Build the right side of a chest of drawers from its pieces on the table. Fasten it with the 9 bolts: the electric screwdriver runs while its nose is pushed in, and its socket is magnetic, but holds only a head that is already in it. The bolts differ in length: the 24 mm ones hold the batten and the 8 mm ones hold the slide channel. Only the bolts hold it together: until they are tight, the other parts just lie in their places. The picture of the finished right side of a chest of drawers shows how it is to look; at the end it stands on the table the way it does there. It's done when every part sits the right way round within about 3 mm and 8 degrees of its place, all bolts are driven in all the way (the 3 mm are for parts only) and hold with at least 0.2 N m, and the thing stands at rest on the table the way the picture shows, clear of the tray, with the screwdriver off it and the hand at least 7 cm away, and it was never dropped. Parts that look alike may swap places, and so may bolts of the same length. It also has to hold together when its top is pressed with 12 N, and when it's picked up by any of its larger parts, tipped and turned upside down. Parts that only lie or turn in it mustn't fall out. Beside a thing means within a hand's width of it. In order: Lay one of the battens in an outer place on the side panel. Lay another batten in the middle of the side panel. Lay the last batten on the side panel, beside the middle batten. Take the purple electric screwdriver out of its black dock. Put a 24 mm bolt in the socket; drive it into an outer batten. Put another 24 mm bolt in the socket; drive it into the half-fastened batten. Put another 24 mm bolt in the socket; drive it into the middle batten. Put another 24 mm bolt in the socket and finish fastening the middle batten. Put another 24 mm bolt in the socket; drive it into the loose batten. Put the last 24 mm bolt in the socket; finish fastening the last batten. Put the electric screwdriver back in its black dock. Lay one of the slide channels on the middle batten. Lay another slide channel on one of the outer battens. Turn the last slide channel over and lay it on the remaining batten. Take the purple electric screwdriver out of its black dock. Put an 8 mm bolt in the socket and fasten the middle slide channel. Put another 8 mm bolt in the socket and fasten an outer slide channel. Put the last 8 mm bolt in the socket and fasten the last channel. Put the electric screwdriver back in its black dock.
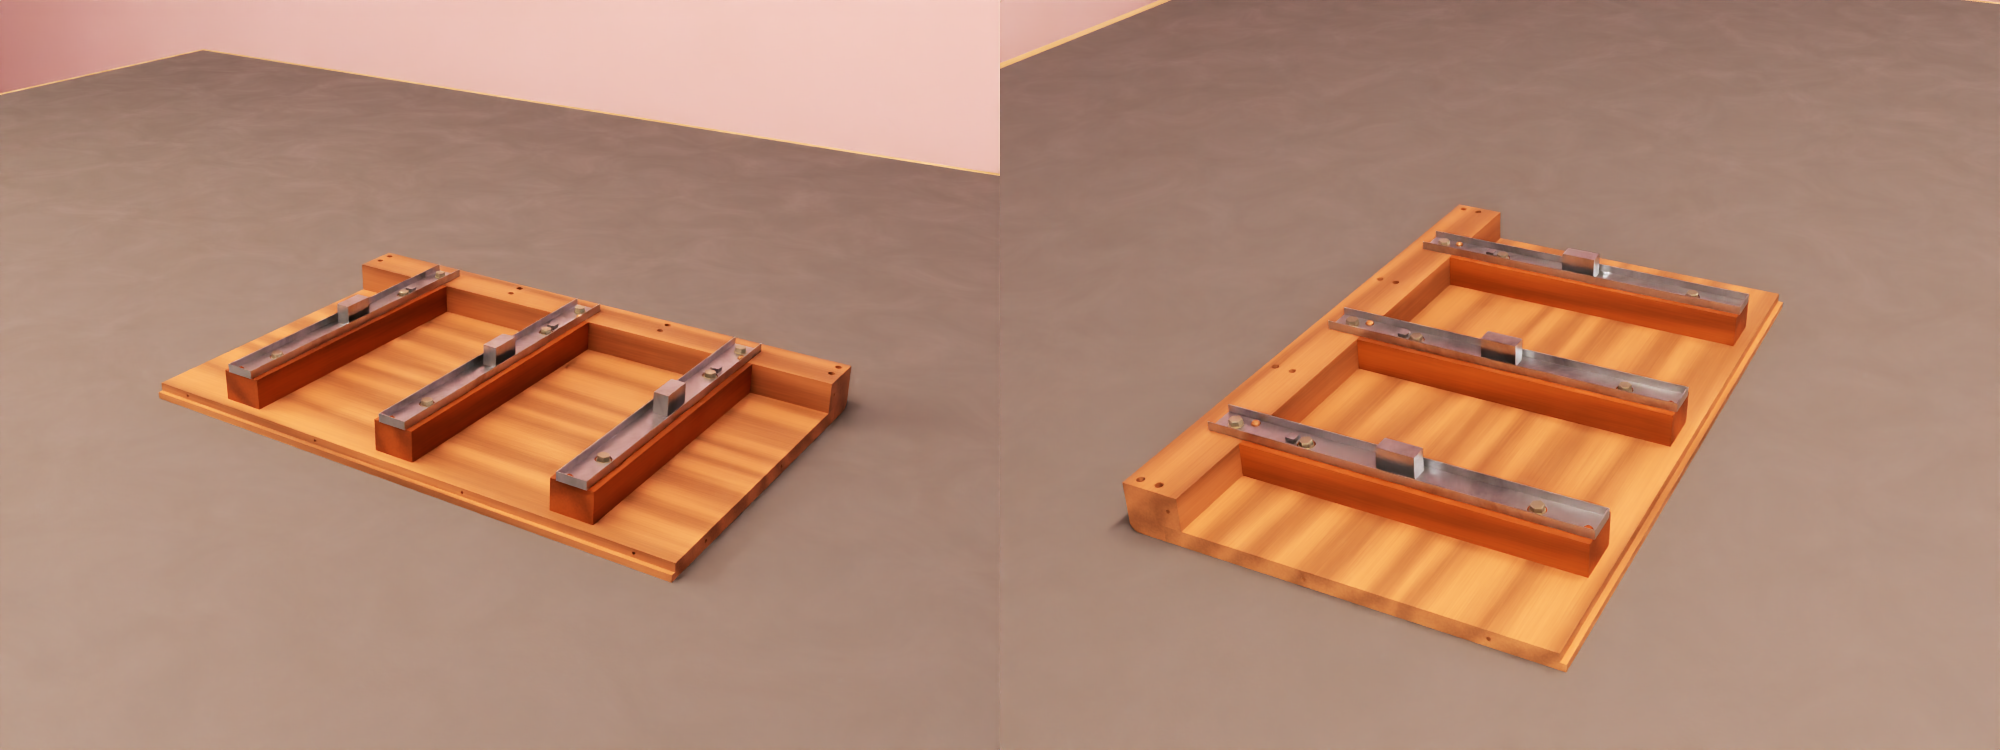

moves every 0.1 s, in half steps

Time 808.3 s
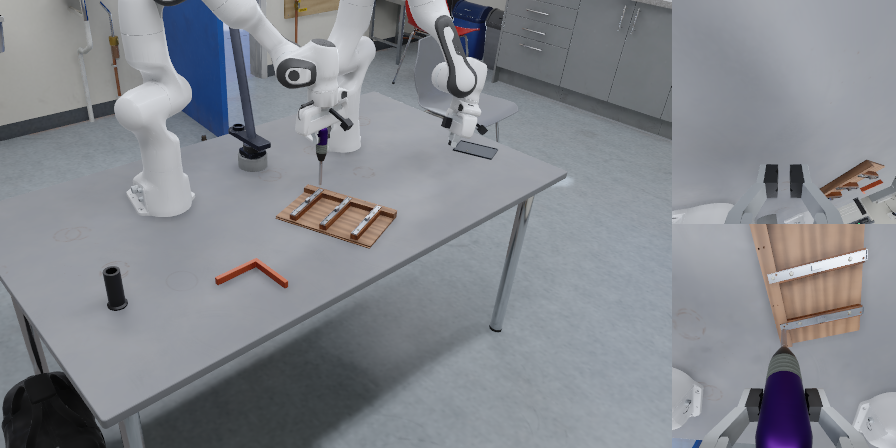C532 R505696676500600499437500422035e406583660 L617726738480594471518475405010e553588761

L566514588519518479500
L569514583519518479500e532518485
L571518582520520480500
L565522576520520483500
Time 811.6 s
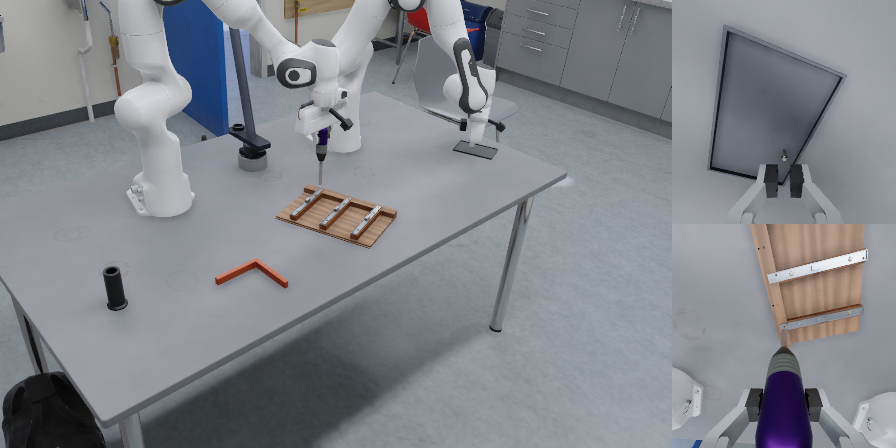C532 R505696676500600499437500422035e406583660 L642738770500600497488497401010e571600755

hold
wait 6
R500500500
R502502499
R503504497
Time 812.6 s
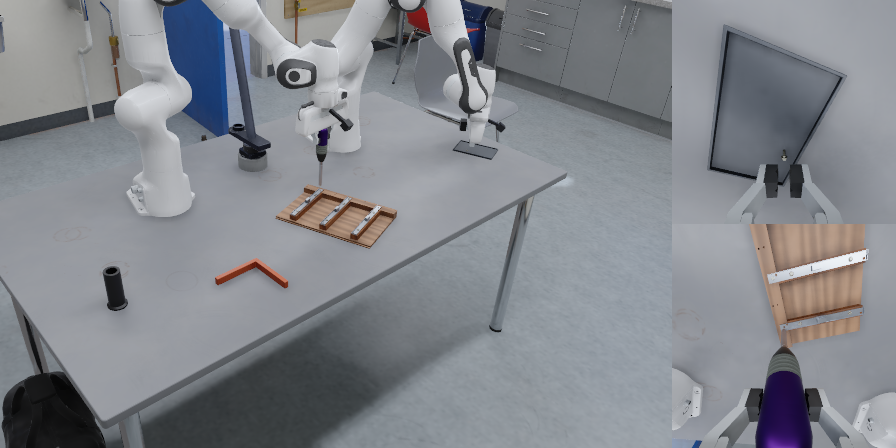C532 R505696676500600499437500422035e406583660 L642738770500600497488497401010e571600755

R503506497
R502508499
R500508500
R500508500
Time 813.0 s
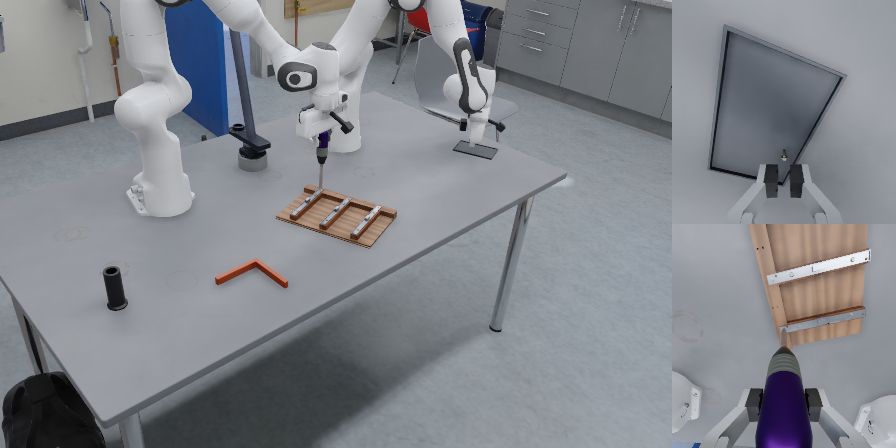C532 R506698676500600499437500422035e408583659 L642738770500600497488497401010e571600755

R500506500
R500506500
R500504500
R500504500
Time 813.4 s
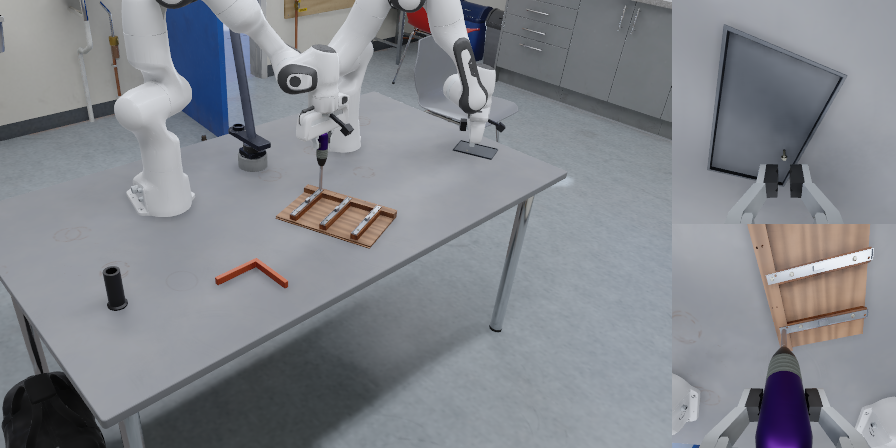C532 R506700676500600499437500422035e409584658 L642738770500600497488497401010e571600755

hold
R500500500
hold
hold
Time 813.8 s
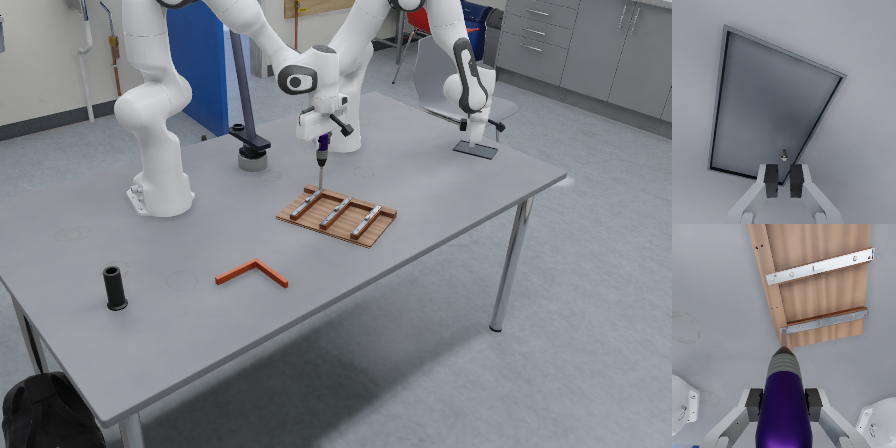C532 R506700676500600499437500422035e409584658 L642738770500600497488497401010e571600755

hold
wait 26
R500502500
R500506500
R500512500
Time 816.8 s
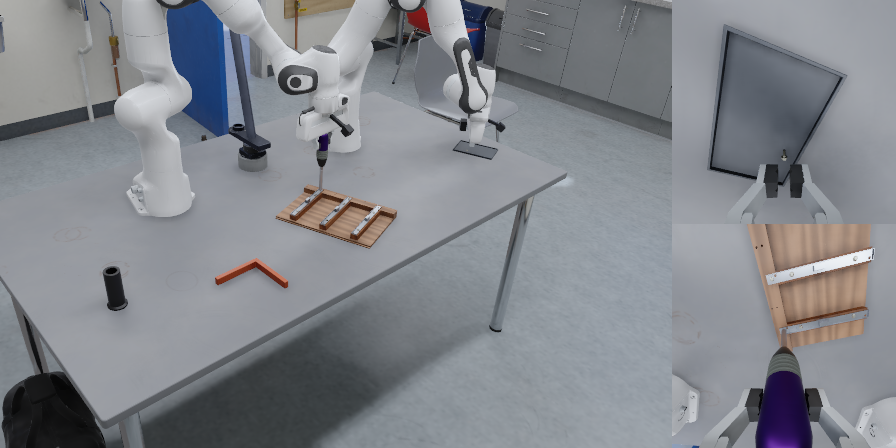C532 R506700676500600499437499422035e410584658 L642738770500600497488497401010e571600755

hold
R500508500
R500508500500500497500
hold
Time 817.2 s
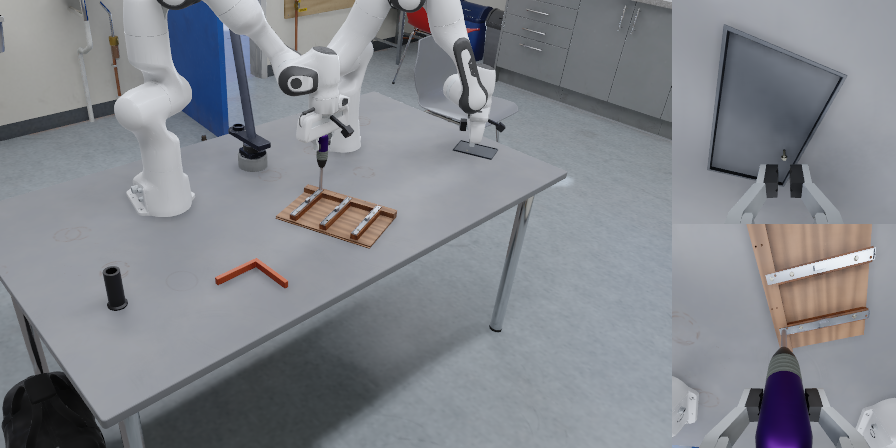C532 R506701676500600499437499422035e410584658 L642738770500600497488497401010e571600755

R498510501
hold
R500510500
hold
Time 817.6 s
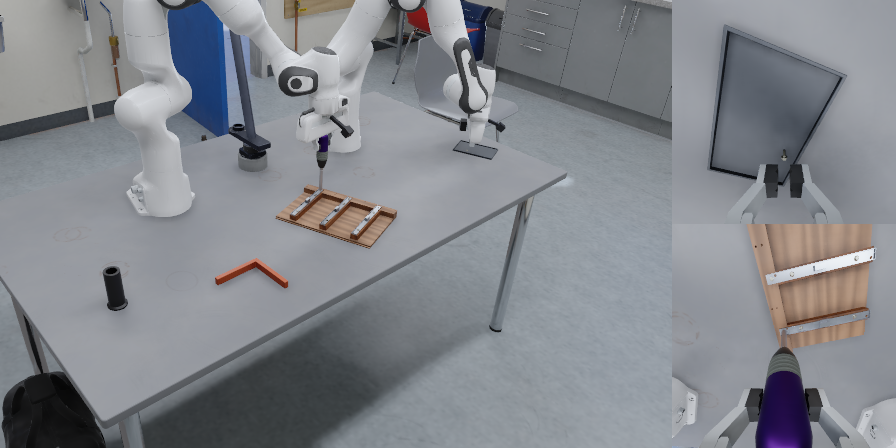C532 R506701676500600499437499422035e411584658 L642738770500600497488497401010e571600755

R499510498
hold
hold
R500510500
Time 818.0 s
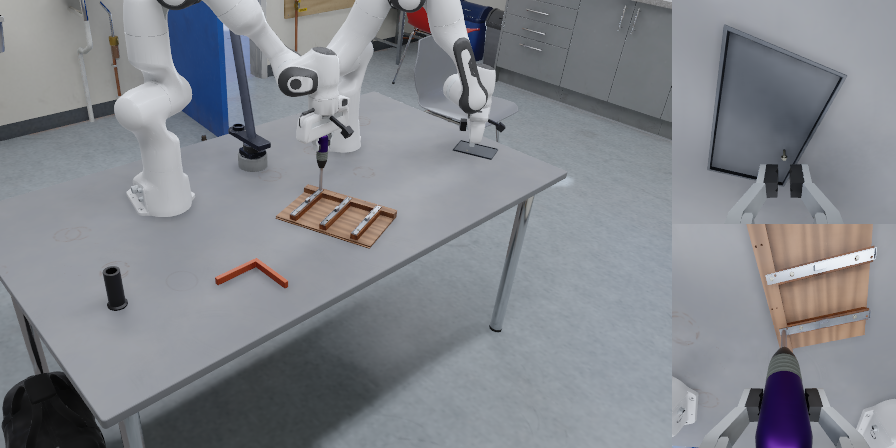C532 R506701676500600499437499422035e411584658 L642738770500600497488497401010e571600755

hold
hold
hold
R500510500
